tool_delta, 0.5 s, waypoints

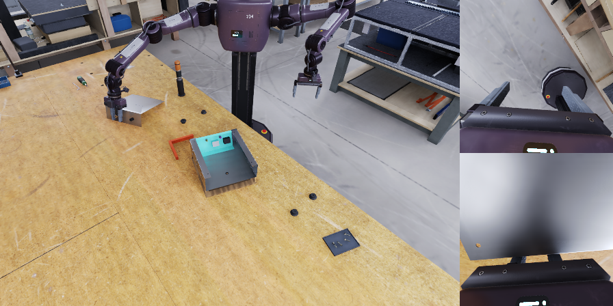R -623 962 1252, -10 96 -26, 94 0 -35, 34. L 410 847 1311, 0 100 0, -99 0 11, 110. Base. Camera 1748, 0 70 71, 100 0 0

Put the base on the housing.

R505500511500500500500 L500500500500500500500 B500500500
